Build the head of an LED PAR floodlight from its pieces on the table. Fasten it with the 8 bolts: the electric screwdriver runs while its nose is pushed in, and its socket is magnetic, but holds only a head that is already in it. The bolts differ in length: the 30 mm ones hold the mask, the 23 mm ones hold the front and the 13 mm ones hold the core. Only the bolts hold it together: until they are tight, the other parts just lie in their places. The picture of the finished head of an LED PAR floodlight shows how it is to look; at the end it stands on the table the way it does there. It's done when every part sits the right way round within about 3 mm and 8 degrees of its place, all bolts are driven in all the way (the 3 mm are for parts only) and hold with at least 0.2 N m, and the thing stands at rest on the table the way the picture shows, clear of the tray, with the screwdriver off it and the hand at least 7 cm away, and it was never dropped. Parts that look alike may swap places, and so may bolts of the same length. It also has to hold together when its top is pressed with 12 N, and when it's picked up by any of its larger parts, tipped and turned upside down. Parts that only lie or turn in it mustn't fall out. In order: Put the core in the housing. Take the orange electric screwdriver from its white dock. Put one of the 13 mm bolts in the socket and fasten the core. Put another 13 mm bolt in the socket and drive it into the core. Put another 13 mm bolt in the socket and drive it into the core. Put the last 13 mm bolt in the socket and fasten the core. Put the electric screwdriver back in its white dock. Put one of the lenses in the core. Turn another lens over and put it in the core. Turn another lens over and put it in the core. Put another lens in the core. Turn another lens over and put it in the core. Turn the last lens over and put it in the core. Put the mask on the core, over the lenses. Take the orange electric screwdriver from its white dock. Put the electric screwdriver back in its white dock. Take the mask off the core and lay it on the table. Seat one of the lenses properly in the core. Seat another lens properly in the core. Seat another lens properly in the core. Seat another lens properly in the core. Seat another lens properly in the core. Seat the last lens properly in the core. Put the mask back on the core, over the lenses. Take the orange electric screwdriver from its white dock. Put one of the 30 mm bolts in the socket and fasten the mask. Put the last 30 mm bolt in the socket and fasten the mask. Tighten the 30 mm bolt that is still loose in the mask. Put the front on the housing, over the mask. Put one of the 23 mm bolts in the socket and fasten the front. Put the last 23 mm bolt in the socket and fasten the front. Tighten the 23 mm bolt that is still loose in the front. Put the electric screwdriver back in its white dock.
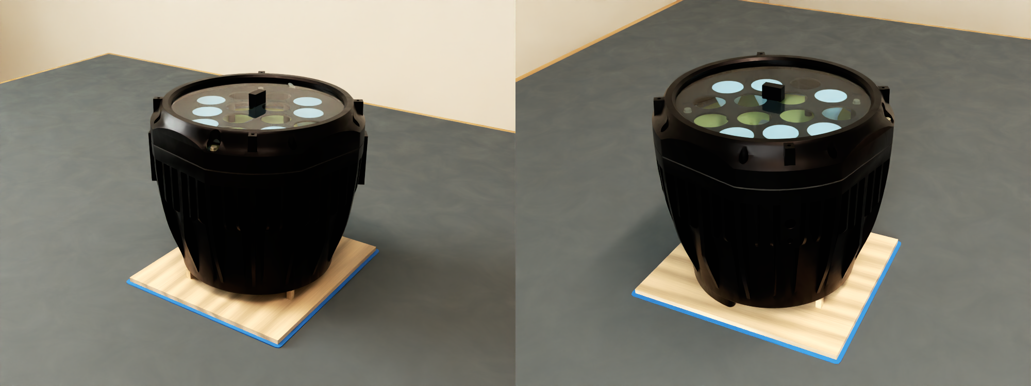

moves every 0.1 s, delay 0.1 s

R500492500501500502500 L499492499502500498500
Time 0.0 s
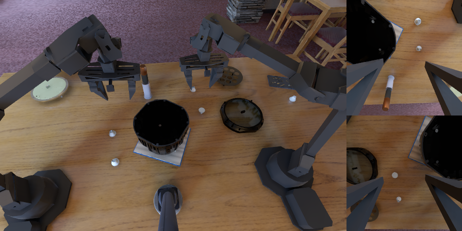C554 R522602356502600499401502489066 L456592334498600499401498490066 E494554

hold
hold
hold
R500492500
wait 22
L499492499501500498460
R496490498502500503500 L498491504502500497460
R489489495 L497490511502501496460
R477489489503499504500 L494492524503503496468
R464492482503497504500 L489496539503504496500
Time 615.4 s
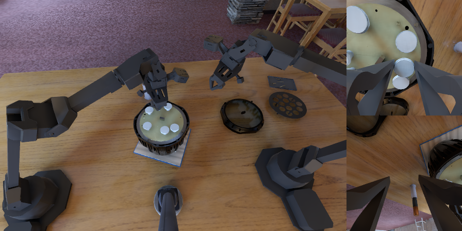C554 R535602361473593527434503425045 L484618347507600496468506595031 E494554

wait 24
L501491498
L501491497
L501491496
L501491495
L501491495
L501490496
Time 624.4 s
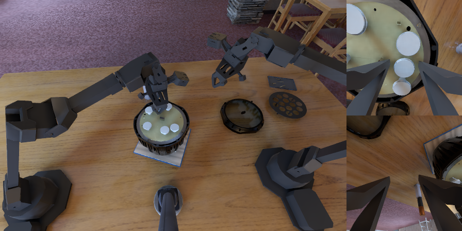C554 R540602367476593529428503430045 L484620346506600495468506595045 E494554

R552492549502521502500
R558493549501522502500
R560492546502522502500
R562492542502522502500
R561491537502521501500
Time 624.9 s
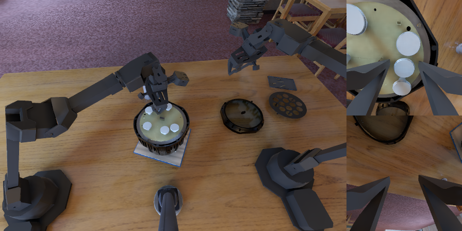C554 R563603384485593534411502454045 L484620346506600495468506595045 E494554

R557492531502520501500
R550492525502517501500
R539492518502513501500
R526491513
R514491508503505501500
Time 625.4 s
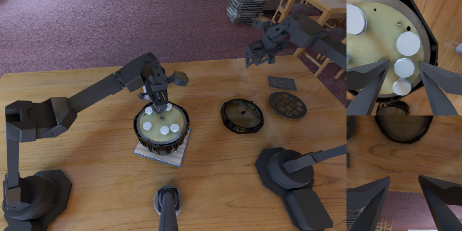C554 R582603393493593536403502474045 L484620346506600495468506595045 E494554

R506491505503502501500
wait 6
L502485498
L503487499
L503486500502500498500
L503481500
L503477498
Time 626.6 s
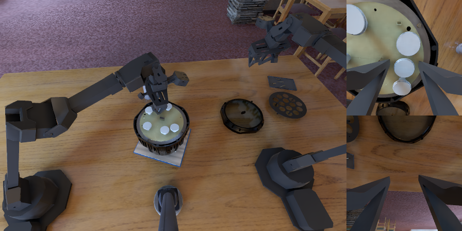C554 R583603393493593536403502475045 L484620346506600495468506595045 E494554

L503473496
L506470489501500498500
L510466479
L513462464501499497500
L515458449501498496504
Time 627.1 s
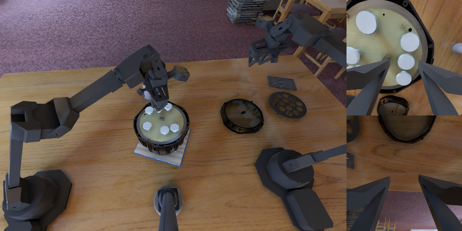C554 R583603393493593537403502475045 L485612344506600495467506594045 E494554

L515464443501498496500
L513470444501498495497
L509484454501498496500
L505497469501497497500
L503503482
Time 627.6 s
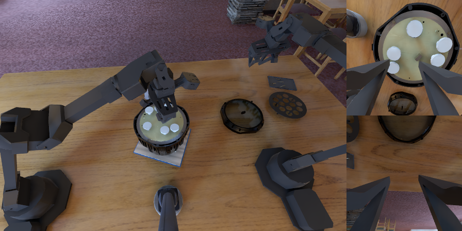C554 R583603393493593537403502475045 L490608326506600494464507593046 E494554

L500504491
L499501496501499496500
L499496498
L499491498
hold
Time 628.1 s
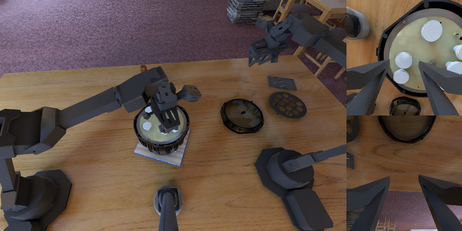C554 R583603393493593537403502475045 L491615322505600494462508592046 E494554

hold
hold
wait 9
L499484498
L500488498
L500492498
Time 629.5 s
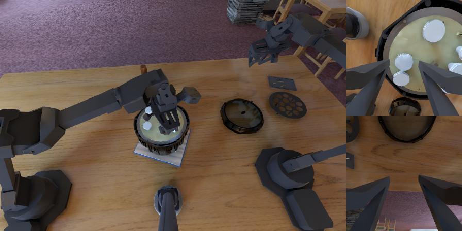C554 R583603393493593537403502475045 L491616322505600494462508592046 E494554

L500496498
L500495497
L500491497502500496496
hold
L500484498502500496496
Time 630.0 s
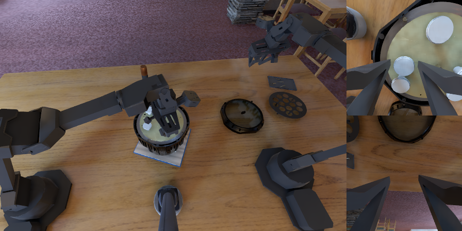C554 R583603393493593537403502475045 L491620322505600494462508592042 E494554

hold
L500483497502500496496
hold
L500483497502500496496
hold
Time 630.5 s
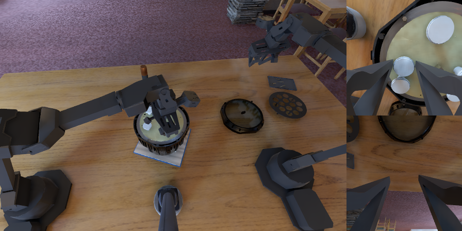C554 R583603393493593537403502475045 L491621322506600494462508592032 E494554

L500482497501500497496
hold
hold
hold
L502483498502500495500
hold
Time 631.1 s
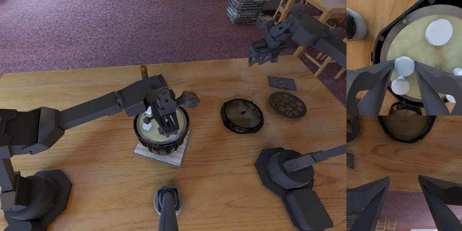C554 R583603393493593537403502475045 L491620322504600493462508592031 E494554

hold
L501483498
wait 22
L501482498
L502480499
L501479502
L501479507
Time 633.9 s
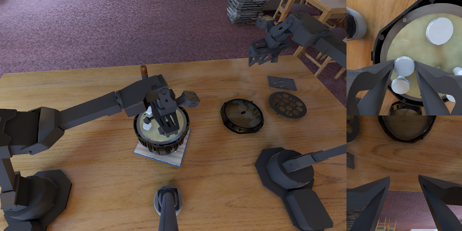C554 R583603393493593537403502475045 L491620322505600494462508592031 E494554

L500482505
L499486501
L499488499
hold
hold
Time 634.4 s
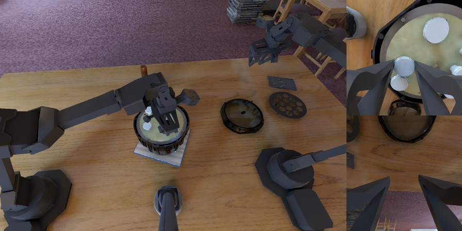C554 R583603393493593537403502475045 L491619322506600494462508592031 E494554

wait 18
L500484497
L500485496
L500486496
L500486496
hold
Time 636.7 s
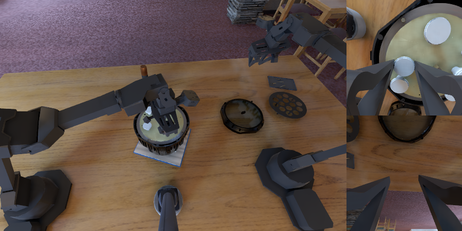C554 R583603393493593537403502476045 L491620322505600494461508592031 E494554

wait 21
L501483497
L502481497
L502480499
L503479502
L503481504
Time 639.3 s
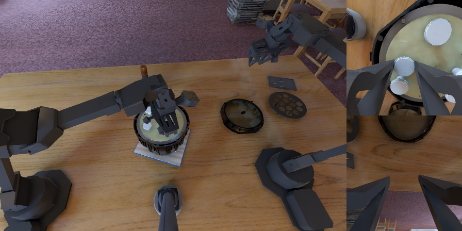C554 R583602393493593537403502476045 L491620322505600494462508592031 E494554

L502484501
L501487498
L501488498
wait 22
L501490497
L501491497
L501492497
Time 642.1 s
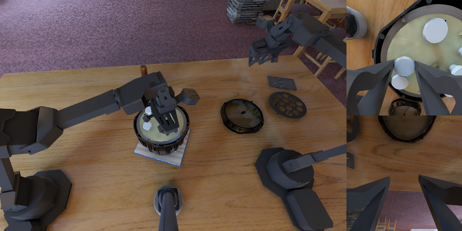C554 R583602393493593537403502476045 L491618322506600494462508592031 E494554

L500491497
L500491497
L500490497
L501489497
hold
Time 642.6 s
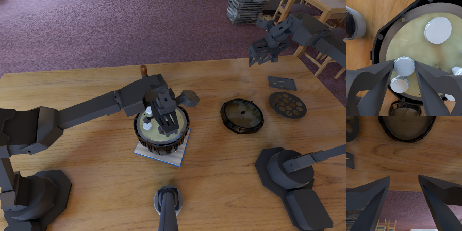C554 R583602393493593537403502476045 L491620322506600494462508592031 E494554

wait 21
L502484498
L502483499
L502481502
L501481505
L501484502
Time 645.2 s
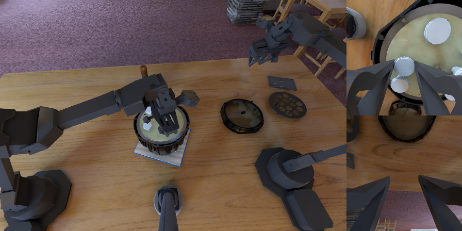C554 R583602393493593537403502476045 L491619322506600494462508592031 E494554

L500488499
L500489498
hold
hold
hold
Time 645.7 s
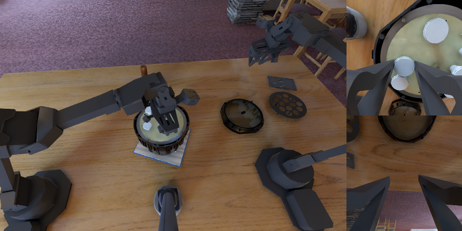C554 R583602393493593537403502476045 L491619322506600494462508592031 E494554

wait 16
L500487498
L501489497
L501490497
L501490497
hold
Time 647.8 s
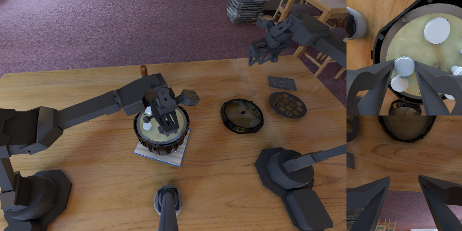C554 R583602393493593537403502476045 L491620322506600494462508592031 E494554

hold
hold
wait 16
L500487497501500497515
L501487497501500497514
hold
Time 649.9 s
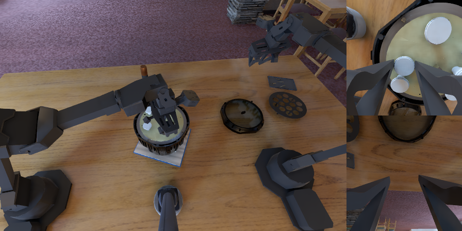C554 R583602393493593537403502476045 L491620322506600494462508592042 E494554

hold
hold
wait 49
R500493502502500501503
R505497503501501501500 L502487498
R511502505500502500495 L503487499
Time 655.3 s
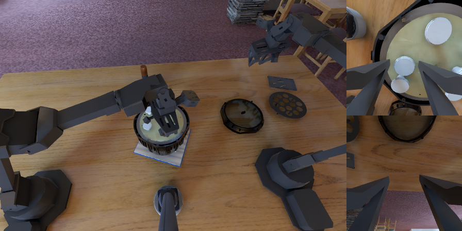C554 R583602393493593537403502476048 L491620322506600494462508592045 E494554

R523510508498505499500 L503485500
R534517510497507498500 L503482501
R545525510495509497500 L501477502500499497500
R555530510493510497500 L499472503499497497500
R562533507492511497500 L495465505496493495500
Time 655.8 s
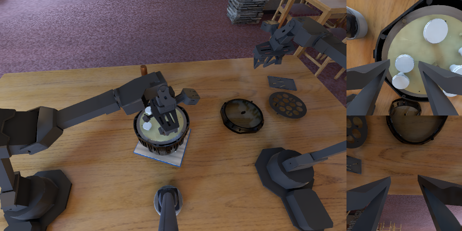C554 R594609396497595533402503482043 L491617322506600494462508592045 E494554

R567535503492512497500 L490459508492488493513
R568535499492513498500 L482462511486481491500
R567535495492512499500 L475465514480475490500
R562533491492512499500 L470466514475469489500
R556531488492511500500 L469468514472466489500
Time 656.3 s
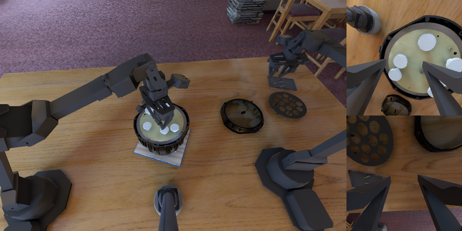C554 R619624396505598520400505497043 L486609324514597478445526579058 E494554

R553531484492511500500 L470467513471465488500
R555534481492510501500 L473464511471465487500
R553536479492510501500 L475460511471466487500
R548539479493510502500 L476458512470466486500
R535539482495507501500 L479460517470466486500
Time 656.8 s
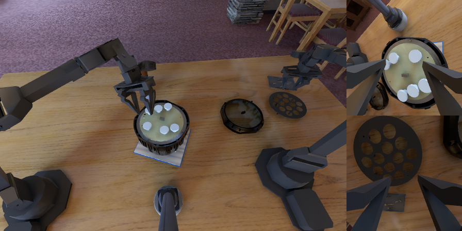C554 R640638389506600507401505512043 L475601330541579454422557528058 E494554

R524538486497505501500 L482464523470466486500
R514532491 L488475533469466486500
R508525495 L494486543469466486500
R505517498 L497494554469466486500
R503510499 L497500562469466486500
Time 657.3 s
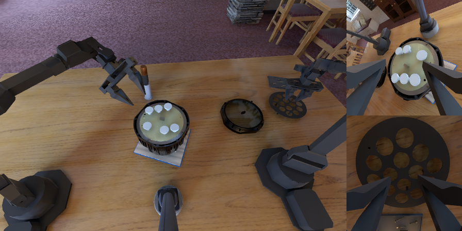C554 R648652384504600502402504517043 L470594342573549453434566465058 E494554

L492506568468465487500
L487508572469465487500
L480510573470465487500
L474511574471466487500
L468513573471467487500
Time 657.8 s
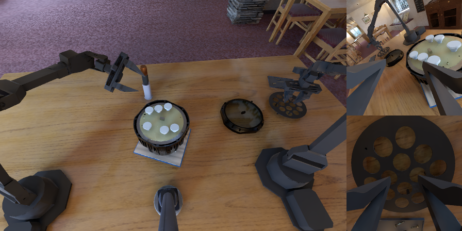C554 R648654384504600502402504517043 L467600369596520478471548417058 E494554

L464516571472468487500
L460518566474469487500
L458518561476471487500
L464515553480475489500
R503498501 L473512546484479490500
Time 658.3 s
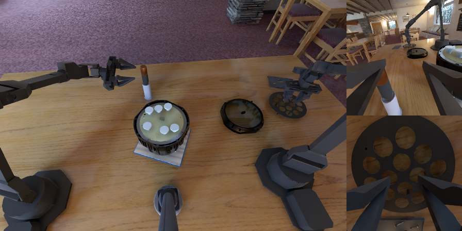C554 R648654384504600502402504517043 L452610396598503518518511402058 E494554

L490508534490486493500
L505505521494492495500
L512500512
L515494506
L513490503
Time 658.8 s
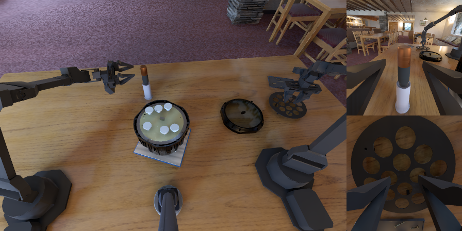C554 R648654384504600502402504517043 L450616405595501530530499405058 E494554

L508488502502500498500
hold
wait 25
R503498501
R503501501
R503504501
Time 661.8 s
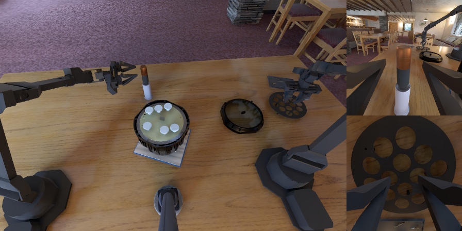C554 R648654384504600502402504517043 L452616406595501531531499405058 E494554

R503506501501499500500
R503507501
R503507501 L502488501
R502508501
R502508501
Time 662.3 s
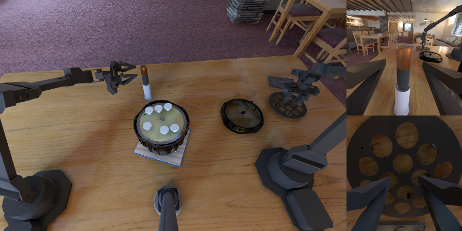C554 R648658384504600502401504516043 L452616406595501530531499405058 E494554

R502507501
hold
hold
hold
R502498501501501499495
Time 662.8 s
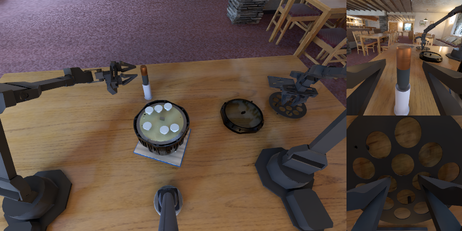C554 R648660384504600502401504516043 L452616406595501530531499405058 E494554

hold
hold
R501498501501500500495
hold
R501498501501500500495
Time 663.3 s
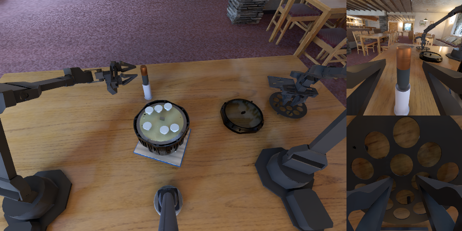C554 R648660385504600502401504516035 L452616406595501530531499405058 E494554

hold
R501498501501500500495
hold
hold
hold
hold
hold
hold
hold
hold
hold
hold
L502488501
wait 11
L503488501
L505488502
L508488504501500498500
L513488505500500499500
L518489505500501499500
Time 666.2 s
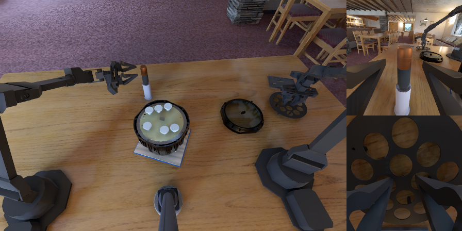C554 R648660385504600503401504516035 L453616406595501531531498405058 E494554

L524489505500501499500
L527490506500501499500
L526489506
L522487505501501498500
L516487504
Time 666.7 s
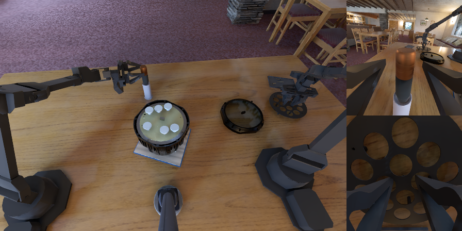C554 R648660385504600503401504516035 L460617408595503530530495405058 E494554

L511486503
hold
L505486502502500498460
L504486501502500498460
L503486501502500498460
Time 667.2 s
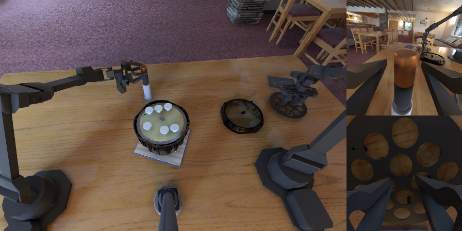C554 R648660385504600503401504516035 L463617409595502530530495405050 E494554

L503486501502500498460
L503486500502500498464
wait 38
R502495502501500499500 L502482500
R504489504503500499500 L501471500504500498500
R504482506504500498500 L499459500506500498500
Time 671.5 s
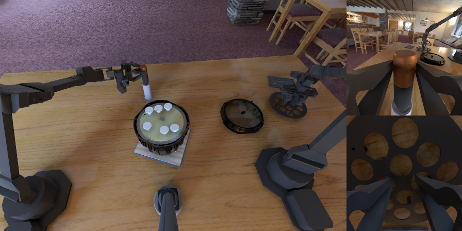C554 R648660385504600503401504516035 L463617409595502530530494405031 E494554

R502476508504498498500 L498448500
R498468508504496498500 L496436500507500497500
R492460509504491497500 L496423500508500495500
R482454507504485498500 L496415499
R470451504503478498500 L495406498508500495500
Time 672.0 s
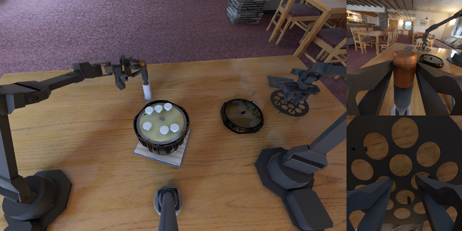C554 R647655384504600502401504512035 L463609409596503529529494405031 E494554

R461450500502472498500 L494400493
R454450496502468498500 L490397484508501496500
R451451495503465498500 L486402475508502496500
R451453496503464498500 L482415468507502497500
R451458500503462498500 L478427460506502497500
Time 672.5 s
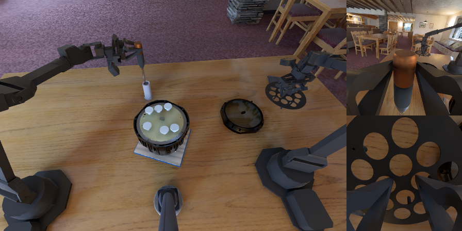C554 R629638383504600504406505467035 L461583405596500527527494404031 E494554

R449466506502460498500 L474436450505502498500
R447471513502457499500 L471442442505503498500
R444474518502455499500 L469445437505503497500
R443476519502454499500 L468448434505503497500
R440478517502454499500 L469453431505503498500
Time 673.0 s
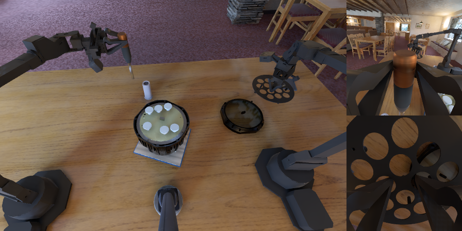C554 R609629385503600504441505420035 L452568386597499523523496403031 E494554

R438479514502454499500 L471458429505503498500
R436479511502454499500 L474464427505503498500
R435479508502453499500 L478470430504503498500
R432479504502453499500 L482476439504503498500
R431479500502454499500 L485482451
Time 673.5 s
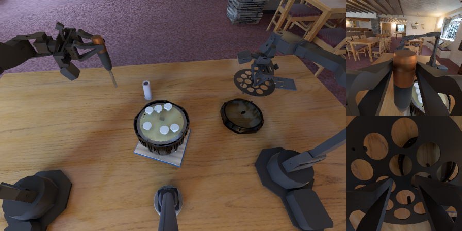C554 R588625388502600505495505400035 L443559363598499519519498402031 E494554

R432479495503454499500 L488486464503501499500
R433480490503454499500 L491488475
R432480485503451499500
R431480481502450499500 L496489490502500498500
R432480477502451499500
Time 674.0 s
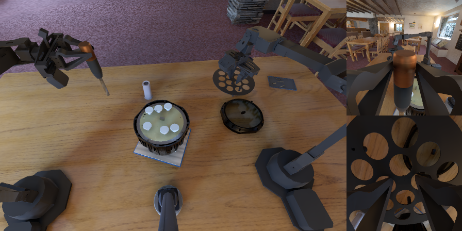C554 R559619384500600506563505423035 L441558352599499517517499401031 E494554

R436480474502454500500
R440480471503456500500
R443480468503457500500
R445480464503457500500
R447481461502457500500
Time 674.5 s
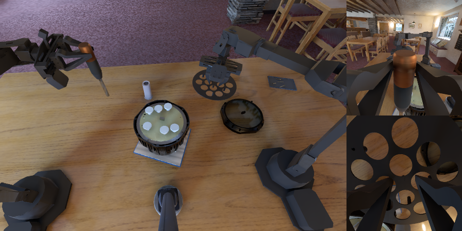C554 R538615373499600507595503469035 L440558352599499517517499401031 E494554

R450481459502458501500
R451480460502460501500
R449478463502462501500
R447476466502464501500
R444474469502467501500 L497487495
